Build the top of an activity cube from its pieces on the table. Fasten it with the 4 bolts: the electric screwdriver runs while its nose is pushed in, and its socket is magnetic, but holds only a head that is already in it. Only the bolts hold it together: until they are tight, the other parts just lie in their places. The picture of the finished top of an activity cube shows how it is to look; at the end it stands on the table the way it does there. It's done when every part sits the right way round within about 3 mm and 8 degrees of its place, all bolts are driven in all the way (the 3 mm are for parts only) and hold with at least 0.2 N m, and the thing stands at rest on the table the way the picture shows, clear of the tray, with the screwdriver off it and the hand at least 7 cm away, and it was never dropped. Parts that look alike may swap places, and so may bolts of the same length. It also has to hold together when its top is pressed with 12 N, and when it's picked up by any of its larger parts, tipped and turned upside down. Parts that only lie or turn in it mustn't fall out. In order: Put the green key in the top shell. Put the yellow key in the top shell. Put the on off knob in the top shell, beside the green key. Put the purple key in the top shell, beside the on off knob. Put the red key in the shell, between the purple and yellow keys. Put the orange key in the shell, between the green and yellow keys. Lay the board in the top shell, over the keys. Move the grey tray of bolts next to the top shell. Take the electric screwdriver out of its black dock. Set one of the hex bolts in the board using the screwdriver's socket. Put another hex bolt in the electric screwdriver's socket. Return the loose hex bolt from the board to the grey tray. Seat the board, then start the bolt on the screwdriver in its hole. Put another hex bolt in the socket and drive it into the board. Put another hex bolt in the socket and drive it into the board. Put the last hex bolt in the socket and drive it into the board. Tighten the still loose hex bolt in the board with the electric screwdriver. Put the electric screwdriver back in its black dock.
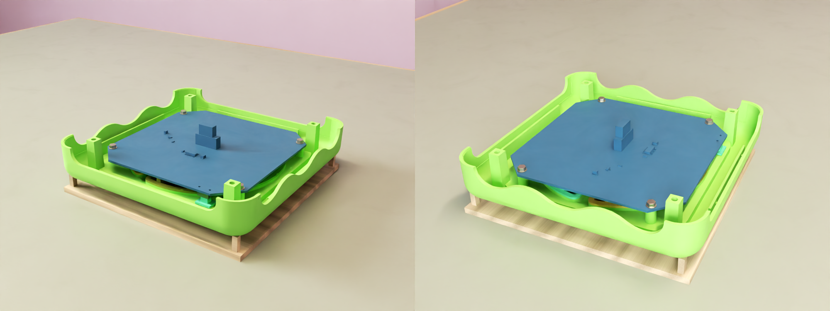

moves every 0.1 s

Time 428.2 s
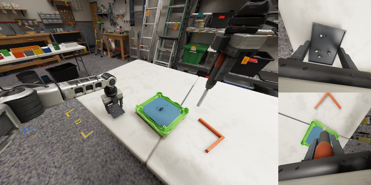C538 R570542322500600500493500400035e618514275 L466618349500600500580500559078e423549292 E494538

L500510499
L500506500
L500501500
hold
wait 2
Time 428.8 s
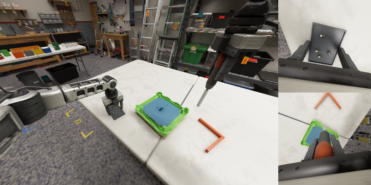C538 R570542322500600500493500400035e618514275 L465620349500600500580500559078e424551292 E494538

hold
hold
L500501500500500500520
hold
hold
